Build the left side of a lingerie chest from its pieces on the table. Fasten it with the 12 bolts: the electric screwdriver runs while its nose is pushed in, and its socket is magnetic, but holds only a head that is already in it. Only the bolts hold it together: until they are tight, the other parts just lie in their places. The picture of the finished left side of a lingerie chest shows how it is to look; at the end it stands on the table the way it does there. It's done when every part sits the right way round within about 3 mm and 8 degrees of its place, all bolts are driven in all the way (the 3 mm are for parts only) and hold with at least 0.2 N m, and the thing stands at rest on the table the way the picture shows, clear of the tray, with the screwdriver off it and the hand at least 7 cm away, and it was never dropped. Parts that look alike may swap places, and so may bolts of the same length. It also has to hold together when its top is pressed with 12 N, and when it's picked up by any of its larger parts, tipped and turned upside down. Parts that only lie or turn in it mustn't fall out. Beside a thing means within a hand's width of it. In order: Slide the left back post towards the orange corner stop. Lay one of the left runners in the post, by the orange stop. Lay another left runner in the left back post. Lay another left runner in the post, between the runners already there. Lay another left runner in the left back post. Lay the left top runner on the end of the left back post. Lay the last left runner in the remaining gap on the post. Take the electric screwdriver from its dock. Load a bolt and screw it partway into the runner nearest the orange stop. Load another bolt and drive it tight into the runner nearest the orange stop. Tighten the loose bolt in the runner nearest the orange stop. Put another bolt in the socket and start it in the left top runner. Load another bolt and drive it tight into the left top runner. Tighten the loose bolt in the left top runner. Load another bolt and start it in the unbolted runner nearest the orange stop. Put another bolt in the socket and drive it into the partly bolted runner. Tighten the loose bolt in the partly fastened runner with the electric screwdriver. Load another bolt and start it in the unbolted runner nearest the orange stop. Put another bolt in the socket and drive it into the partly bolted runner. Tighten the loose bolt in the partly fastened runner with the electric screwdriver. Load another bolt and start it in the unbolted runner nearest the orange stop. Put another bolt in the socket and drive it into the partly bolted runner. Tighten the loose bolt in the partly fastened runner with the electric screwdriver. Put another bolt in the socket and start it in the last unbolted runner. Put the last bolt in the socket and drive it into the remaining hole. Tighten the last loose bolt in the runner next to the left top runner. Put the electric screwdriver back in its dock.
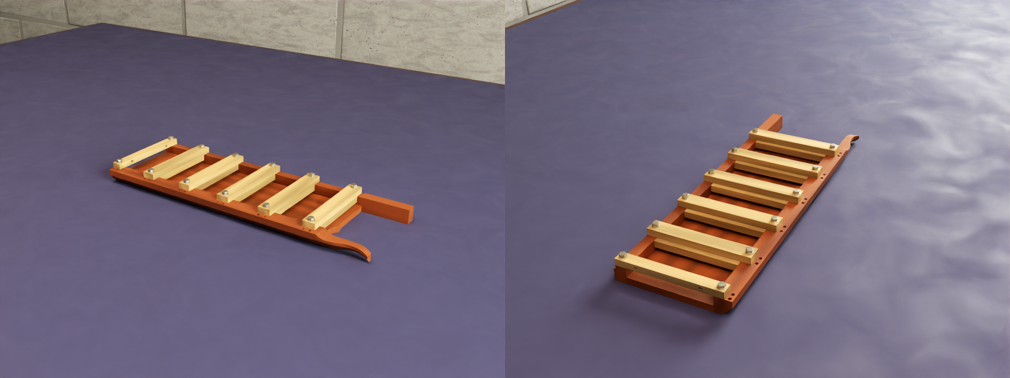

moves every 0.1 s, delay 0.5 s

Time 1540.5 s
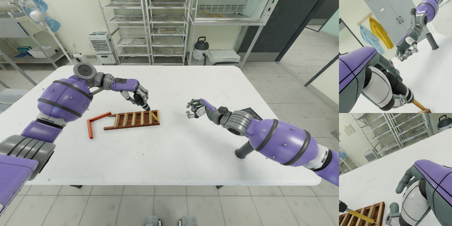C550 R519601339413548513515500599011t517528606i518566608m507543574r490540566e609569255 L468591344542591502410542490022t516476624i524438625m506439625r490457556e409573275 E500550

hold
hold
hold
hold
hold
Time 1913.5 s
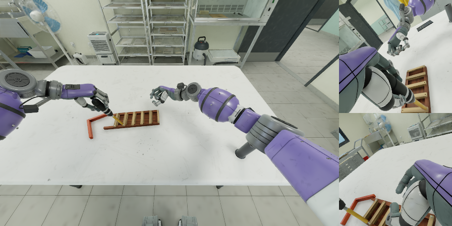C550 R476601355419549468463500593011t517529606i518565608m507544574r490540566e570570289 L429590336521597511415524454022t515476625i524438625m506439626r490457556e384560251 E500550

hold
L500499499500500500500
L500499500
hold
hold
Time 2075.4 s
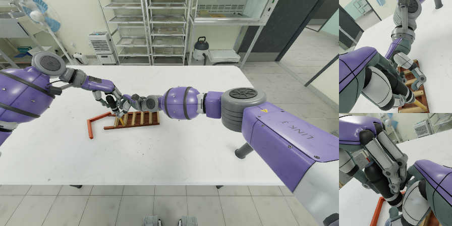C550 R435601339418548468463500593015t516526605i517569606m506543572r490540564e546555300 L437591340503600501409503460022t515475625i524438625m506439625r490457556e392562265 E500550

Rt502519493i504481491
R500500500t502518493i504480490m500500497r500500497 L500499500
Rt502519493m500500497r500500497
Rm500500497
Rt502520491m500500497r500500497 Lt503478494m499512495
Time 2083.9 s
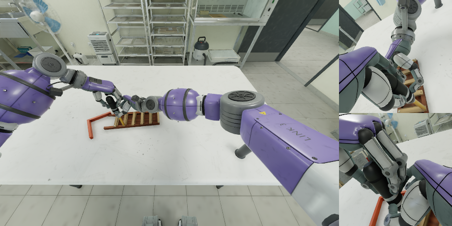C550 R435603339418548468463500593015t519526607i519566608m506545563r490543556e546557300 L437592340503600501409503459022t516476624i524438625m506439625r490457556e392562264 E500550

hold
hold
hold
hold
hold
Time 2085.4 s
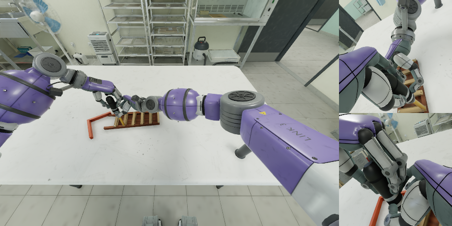C550 R435603339418548468463500593015t519526607i519566608m506545563r490543556e546557300 L437592340503600501409503460022t516476624i524438625m506439625r490457556e392562264 E500550

hold
hold
hold
hold
hold
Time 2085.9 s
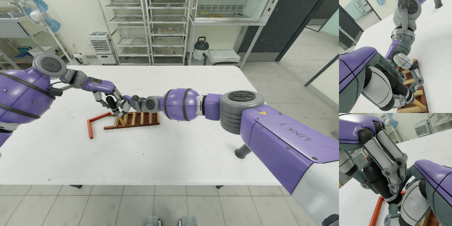C550 R435603339418548468463500593015t519526607i519566608m506545563r490543556e546557300 L437592340503600501409503460022t516476624i524438625m506439625r490457556e392562264 E500550

hold
hold
hold
hold
Rt498520489
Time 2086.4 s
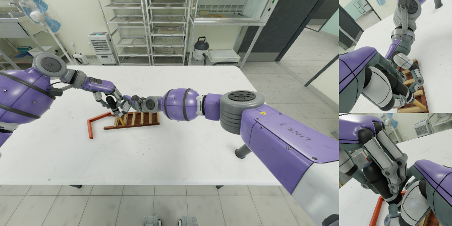C550 R435603339418548468463500593015t519526607i519566608m506545563r490543556e546557300 L437592340503600501409503460022t516476624i524438625m506439625r490457556e392562264 E500550

hold
Ri502480489 Lt502476493
hold
hold
Rt498519490i500481489 Lt501476493
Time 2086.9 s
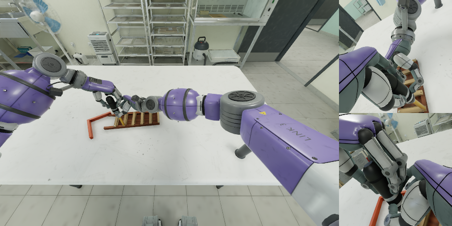C550 R435603339418548468463500593015t519526607i519566608m506545563r490543556e546557300 L437592340503600501409503460022t516476624i524438625m506439625r490457556e392562264 E500550

hold
hold
Ri504480489
Ri504479488
Lt499476493
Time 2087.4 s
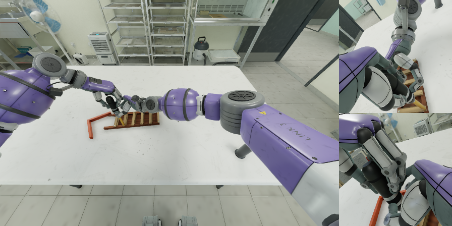C550 R435603339418548468464501593014t519526607i522566608m506545563r490543556e546557300 L437592340503600501409503459022t516476624i524438625m506439625r490457556e392562264 E500550

hold
hold
hold
hold
hold
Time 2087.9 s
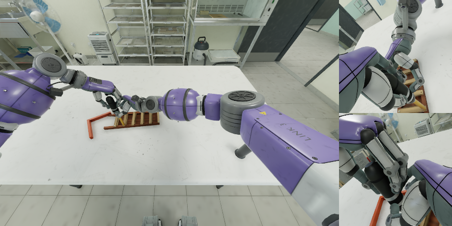C550 R435602339418548467463500593014t517527606i519567609m506545563r490543556e546557300 L437592340503600501409503459022t517476625i524438625m506440625r490457556e392562264 E500550

hold
hold
hold
hold
hold
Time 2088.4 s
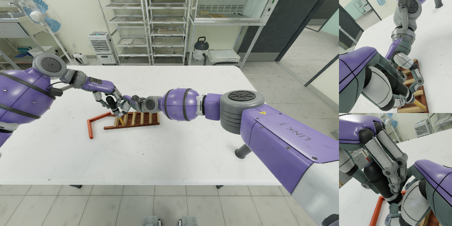C550 R435603339418548468463501593014t518527607i520566609m506545563r490543556e546557300 L437592340503600501409503459022t516476624i524438625m506439625r490457556e392562264 E500550

hold
Lm499509496
Lt500476493
hold
hold
hold
hold
hold
Rt500519490
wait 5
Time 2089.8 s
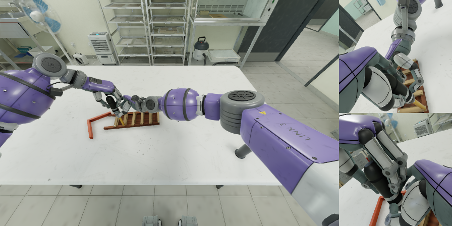C550 R435603339418548468464501593014t518527607i520566609m506545563r490543556e546557300 L437592340503600501409503459022t515476624i524438625m505439625r490457556e392562264 E500550

Rt500512494i501487494
Rt500502499i500497499
Rt500499500i500501500
Rt500498500i500502500
Rt499497500i500502500 Lt501477493
Rt499497500i500502500 L500500500i499509497
Rt498492501i499507500m500499503r500499503
Rt499495500i498506500m500498507r500499505
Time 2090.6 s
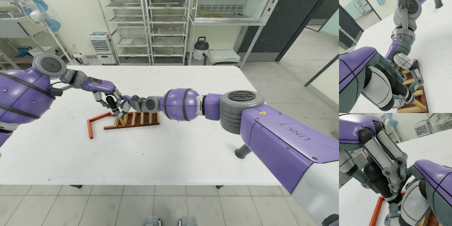C550 R435603339418548468464500593015t519526607i520567608m506545563r490543556e546557300 L437592340503600501409503459022t515476624i524438625m505439625r490457556e392562264 E500550

Ri497504499m500498507r500499505
Rm500499507r500499505
R502500501t499498500i498503500m500500505r500499505
R505500502i499503500r500498504
R510501504m500501502r500499503
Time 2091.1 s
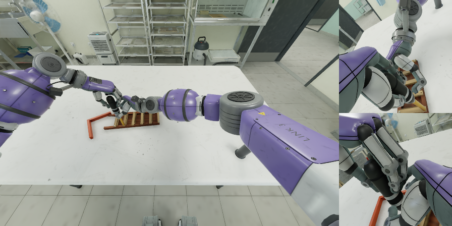C550 R435603339418548468463500593023t517520607i519572608m506544564r490543557e546557299 L437591340503600501409503460022t515475624i524438625m505439626r490457556e392562264 E500550

R516501506
R521501509 L497500501499500498500
R525500510 L489500505497500493500
R528501510500500499500t501506499i501495500 L481501508494500488500
R529501510500500498500t501511499i501490500 L478502510493500486500
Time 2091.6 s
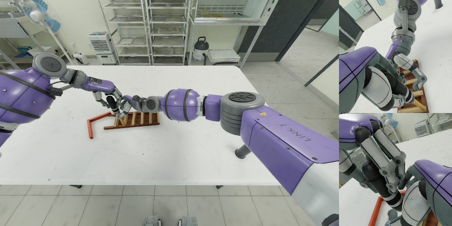C550 R437603340418548468464500593029t516517607i516577608m506543573r490540565e548559299 L437591340503600501409504459022t515475624i524438625m505439626r490457556e392562264 E500550

R531500509501500496500t501513499i501488500 L478504510493501486500
R537501509502501493500t501509500i501488500 L478504511494501487500t501478494
R543500510502501491500i501495500e530473505 L477505511494500486500
R548500508502501490500i500496500 L478507511494500487500
R553500507502501490500i500498499 L482506509494500489500
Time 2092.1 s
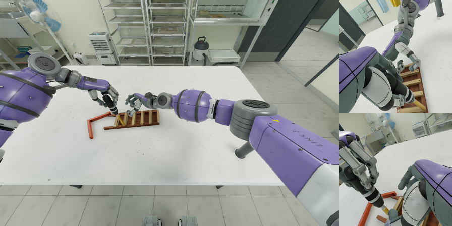C550 R448603344419549468464500593025t517519607i516575608m506544574r490540566e555562297 L432592342515599495410512459022t515475624i524438625m505439626r490457556e393562265 E500550

R554502505502501491500t500500498i502491497m500500499r500500498 L491502505497500494500
R555504504502501491500t501509495i503486493m500500497r500500497 L498498501
R552504503502500492500t501515492i503484491m500500497 L499494500t503478494m501511496
R553503503502500492500t500498502i499506503m500500502r500500502e530492486 L499492501
R553505502502501492500t499496504m500500503 L499491501
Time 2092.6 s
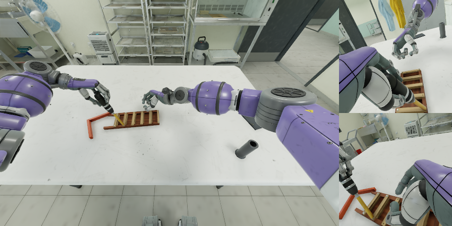C550 R470606348425561472466502594008t518530607i518563608m506544574r490540566e570555296 L423596346539591484414530458022t514475624i524438625m505438626r490457556e400563275 E500550

R553505502502501492500 L500490500i498510496
R553506502502501492500i499504501 L500489500m499512495
R552505504502501492500t500499500i499501500 L500492500
R552504504502501492500e521494484 L500499500
R551503503502501492500 L500504500
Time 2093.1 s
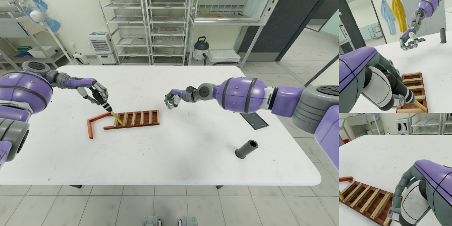C550 R498606351435572475468503595000t518536604i520554605m506544573r490540565e587547292 L421592347542589483416532457022t514475624i524438625m507438626r490457556e402557280 E500550

R550503502503501492500
R550505502503501492500 Lt503478493
R551505503502502493500e514496485
R553505503502502492500
R554505503503502492500
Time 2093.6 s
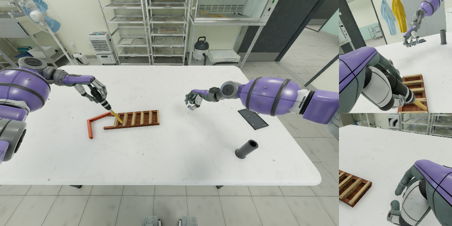C550 R528609353447582480471504596005t518533606i518561608m506544574r490540566e602544282 L421590347542589483416532457022t514475624i524438625m506438626r490457556e402557279 E500550

R554508501502501492500
R553507503503502492500 Lt503478494
R554506504503502492500e507499491
R553506503503502492500
R553507502503502491500
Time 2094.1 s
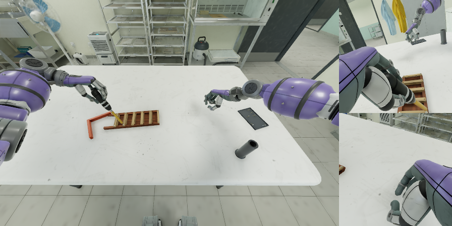C550 R552612355457589485474503596005t518533606i518561608m506544574r490540566e608543275 L421590347542589483416532457022t515475624i524438625m506438626r490457556e402557279 E500550

R550509501503502491500
R551509502503502491500
R550511503503503491500
R550513504503503491500e497505503
R549516502504503490500
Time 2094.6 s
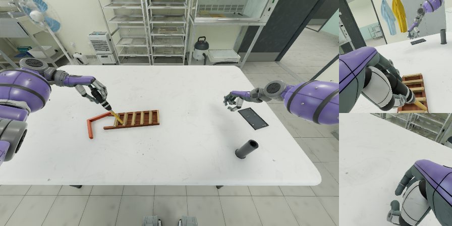C550 R584618355471595492478501598005t518533606i518561608m506544574r490540566e613546266 L421592347542589483415532457022t516475624i524438625m506439626r490457556e402559279 E500550

R545517501504503490500
R537519500504503490500
R526520501503503491500
R515522500502502493500
R506518500502501495500
